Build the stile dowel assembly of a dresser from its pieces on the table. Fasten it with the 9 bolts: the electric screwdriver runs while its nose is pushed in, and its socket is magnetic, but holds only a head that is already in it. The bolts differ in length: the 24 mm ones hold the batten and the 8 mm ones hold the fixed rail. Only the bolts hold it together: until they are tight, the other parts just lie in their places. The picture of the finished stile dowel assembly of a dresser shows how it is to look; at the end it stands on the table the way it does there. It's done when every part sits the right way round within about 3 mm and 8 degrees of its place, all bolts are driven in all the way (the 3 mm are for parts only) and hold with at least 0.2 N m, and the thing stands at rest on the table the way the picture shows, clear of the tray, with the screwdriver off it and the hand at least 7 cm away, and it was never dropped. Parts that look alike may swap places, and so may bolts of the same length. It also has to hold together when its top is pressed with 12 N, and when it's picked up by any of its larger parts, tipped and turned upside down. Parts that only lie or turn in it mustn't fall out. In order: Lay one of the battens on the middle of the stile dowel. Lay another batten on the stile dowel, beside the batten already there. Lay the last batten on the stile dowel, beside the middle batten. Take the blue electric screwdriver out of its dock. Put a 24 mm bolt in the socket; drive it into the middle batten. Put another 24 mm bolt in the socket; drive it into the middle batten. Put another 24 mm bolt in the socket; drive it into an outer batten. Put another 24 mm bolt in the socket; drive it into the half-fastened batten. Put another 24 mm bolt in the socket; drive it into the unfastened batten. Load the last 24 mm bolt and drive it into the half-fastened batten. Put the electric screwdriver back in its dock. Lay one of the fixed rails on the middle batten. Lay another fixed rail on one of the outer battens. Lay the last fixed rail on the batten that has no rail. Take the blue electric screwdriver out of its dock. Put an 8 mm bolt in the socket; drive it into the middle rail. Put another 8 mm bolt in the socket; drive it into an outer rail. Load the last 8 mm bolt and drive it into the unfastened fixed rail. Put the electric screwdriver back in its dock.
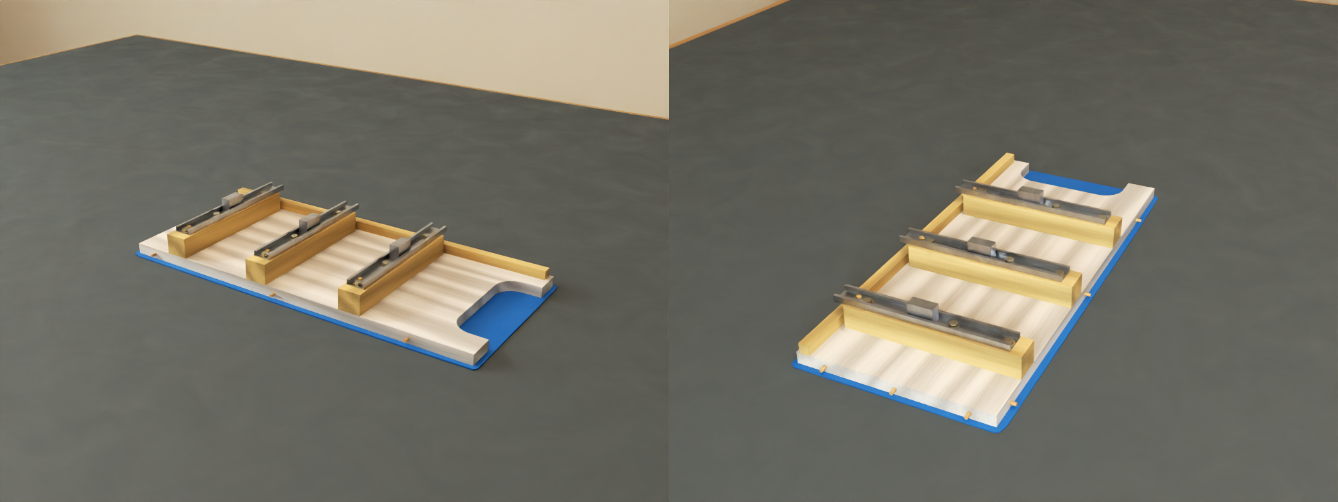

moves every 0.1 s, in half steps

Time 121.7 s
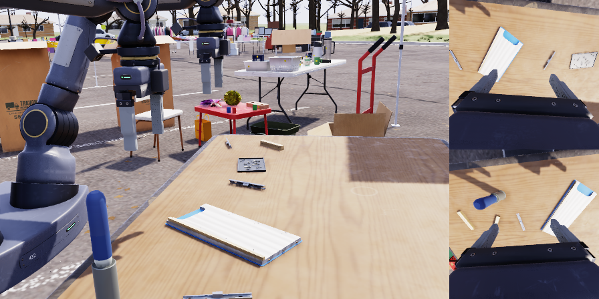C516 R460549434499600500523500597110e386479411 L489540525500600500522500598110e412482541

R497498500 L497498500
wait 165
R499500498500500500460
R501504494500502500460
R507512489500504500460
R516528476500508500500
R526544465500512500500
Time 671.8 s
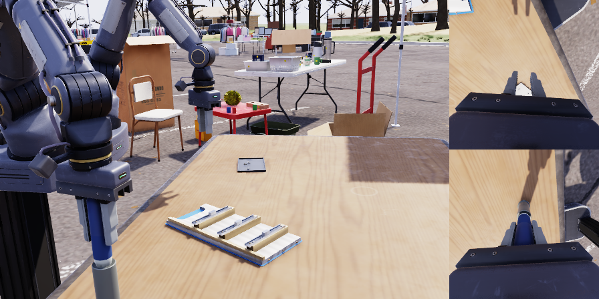C516 R444583407500600502408499539031e404477454 L480580578500600500439500580026e432460591

hold
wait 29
L500500503500502500494
R498496501 L506504510500506500500
R498488501 L517510520500512500500
R500474503 L532520536500526500494
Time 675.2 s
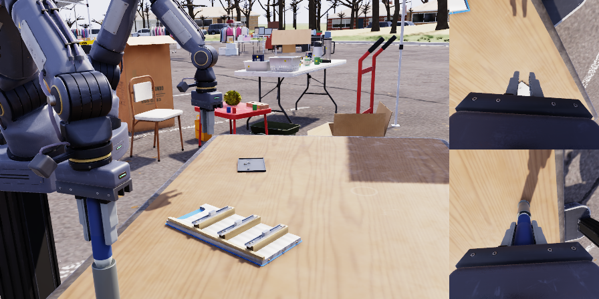C516 R444582406500600502408499539031e404477454 L482582580500600500445500583016e434461592

R500456503 L546530552499538498500
R498438504 L557538565499546498494
R497424503500500500500 L563542570500552500500
R498410501 L569544573500556500500
R498404501 L565544571500556500500
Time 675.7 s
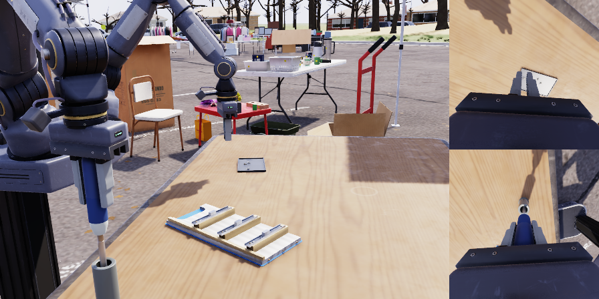C516 R444565407500600502408499539031e399471458 L498592597499600500486500599009e449471602

R497402503 L566542573499556498500
R496404508 L567542574499554498500
R501416520500504500500 L560542569500550500500
R505430535500510500500 L554546562502546499500
R512454558500518500500 L540544545500534497500
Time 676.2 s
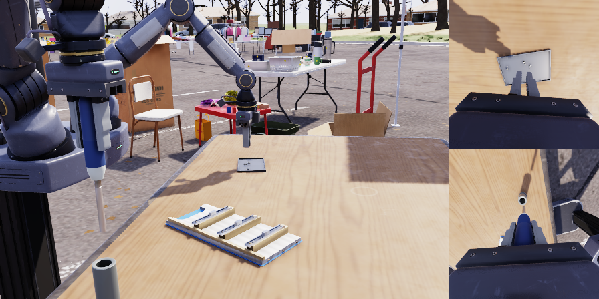C516 R445544411500600502410499544031e393464464 L514604614499600500531500595009e461485616

R516474578500524500500 L527538529499522498500
R520488590501528502500 L513526513500512500500
R523494596501530502500 L505516503
R521500603500532500500 L499508498
R518500602500532500500
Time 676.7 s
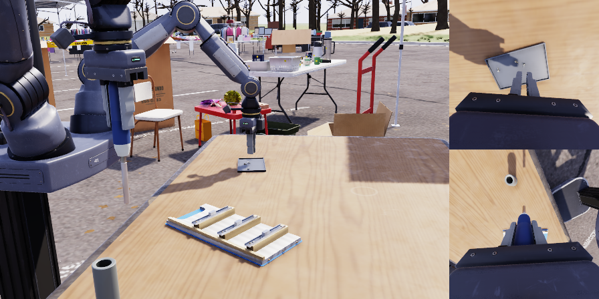C516 R450542435499600501424499565031e387459472 L517609616499600500538501593009e465492618

R516498604500532500500
R521498603501532502500
R521498597501532502500
R521498600500532500500
R522498604500532500500
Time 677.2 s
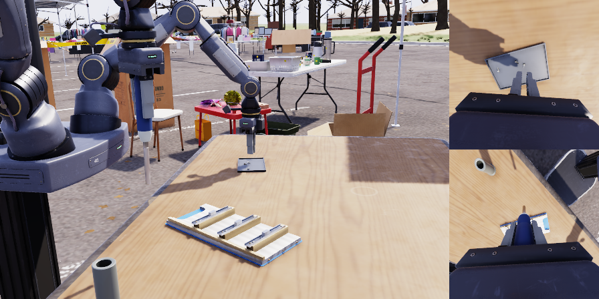C516 R456543461499600501446499584031e385456478 L517609616499600500538500593009e465492618

R520498605500532500500e513494525
R520500605500532500500
R519498604500532500500
R518498600502532499500
R518500597502532499500
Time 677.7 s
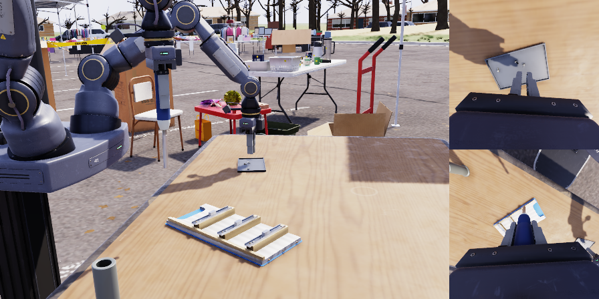C516 R462543488499600500472500596031e389455484 L517609616499600500538500593009e465492618

R518500597500532500500
R521500603501532502500
R521498603501532502500
R520496598500532500500
R519496601500534500500
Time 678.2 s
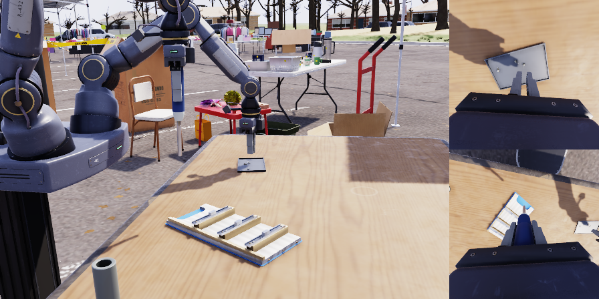C516 R468543514499600500500500600031e397455493 L517609616499600500538500593009e465492618

R518496600502532499500
R515496589502528499500
R513496578500524500500
R510498552500516500500
R504498530502510499500
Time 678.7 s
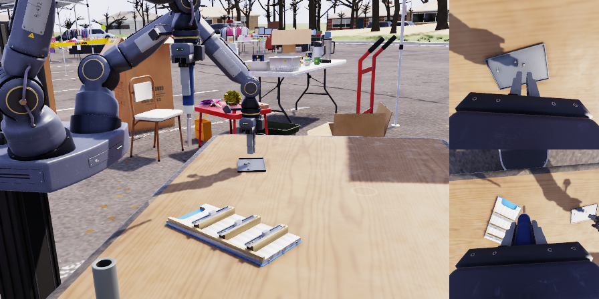C516 R472543532499600500520501598031e404456504 L517609616499600500538501593009e465492618

R499498511
R498496504
hold
hold
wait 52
L497500500
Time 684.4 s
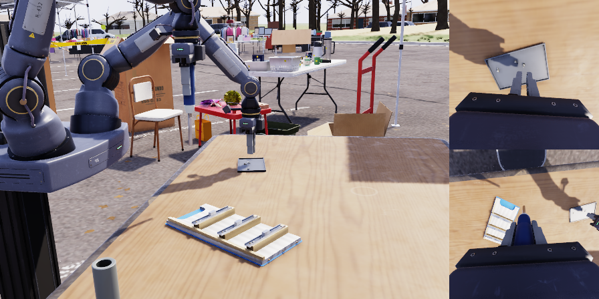C516 R472543534499600500522500597031e405457505 L517609616499600500538501593009e465492618

L497504500
L499512498
L497522497
L497528497
L496528498
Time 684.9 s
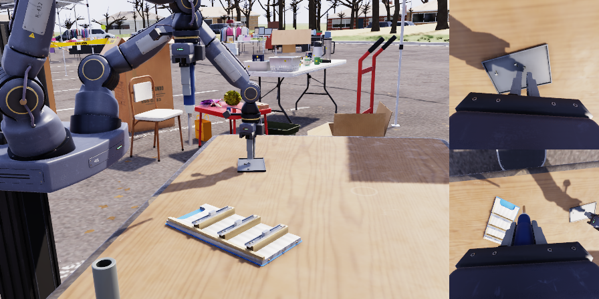C516 R472543534499600500522500597031e405457505 L517614616499600500538501593009e467495618

L499522498
L497518497
L499512498
L497510500
L497506500
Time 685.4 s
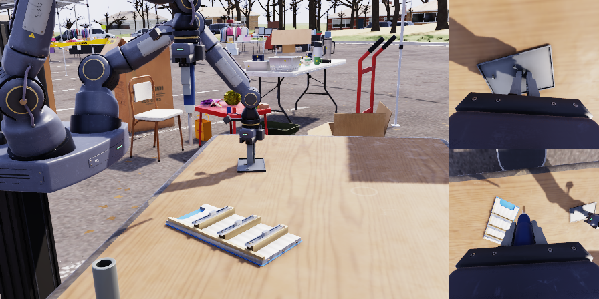C516 R472543534499600500522500597031e405457505 L517618616499600500538501593009e469498618

L499504498
hold
hold
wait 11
L499500498500500497497
hold
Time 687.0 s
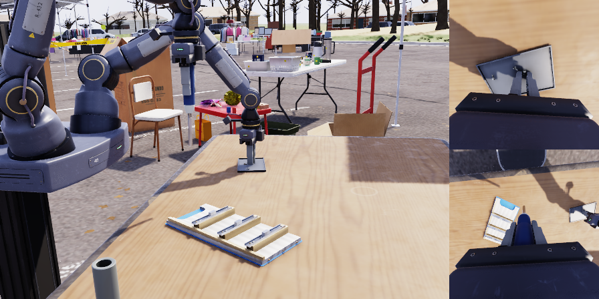C516 R472543534499600500522500597031e405457505 L517619616499600500538500593009e469498618

hold
hold
L498500501500500500497
hold
L497500500
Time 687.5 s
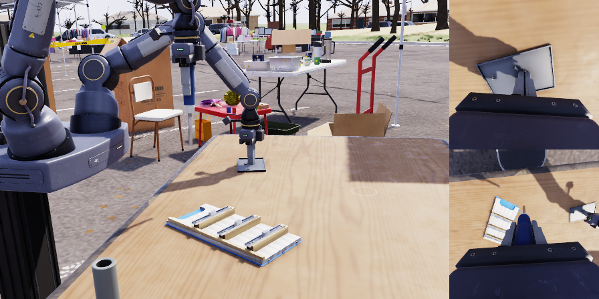C516 R472543534499600500522500597031e405457505 L517619616500600500538500593001e469498618

hold
hold
hold
L497500500500500500504
hold
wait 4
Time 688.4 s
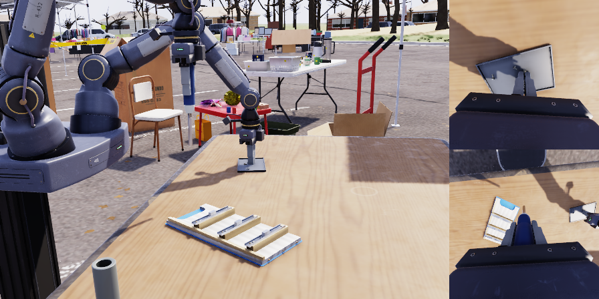C516 R472543534499600500522500597031e405457505 L517619616500600500538500593002e469498618

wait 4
R499496498
R505494503 L497494500
R515492511499500498500 L496488498
R527488527 L496474495498498501500
R540482539 L495466491496494501500
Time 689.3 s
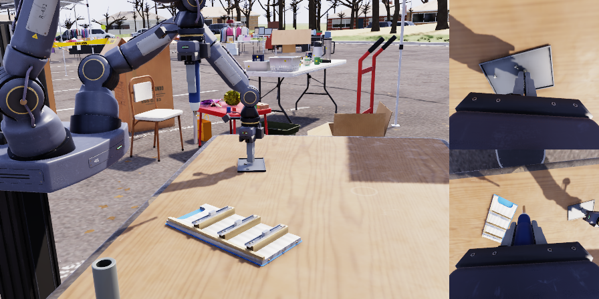C516 R477542538500600500522500597031e407458507 L517616615499600499536501593002e468497618

R551478549500500497500 L491460479488484505500
R555478550 L485462466481472508500
R553480547500500497500 L479464450472460513500
R546486542 L474468438464450517500
R533496530 L471468431461446522500
